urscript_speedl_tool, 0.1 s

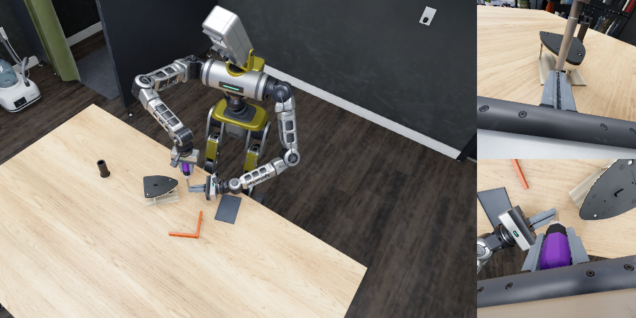R -161 1244 975, 1 100 -1, -98 1 18, 32. L -149 1388 975, -98 17 1, 1 0 100, 2. Base. Camera 2222, 4 76 64, 100 -5 0

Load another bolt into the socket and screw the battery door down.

speedl(in_tool([-0.006, 0.005, 0.041, 0.00, 0.00, 0.00]), a=5) # right
rq_move(254) # right
speedl(in_tool([0.000, 0.000, 0.000, 0.00, 0.00, 0.00]), a=5) # left
rq_move(243) # left
set_base([0.000, 0.000, 0.00])
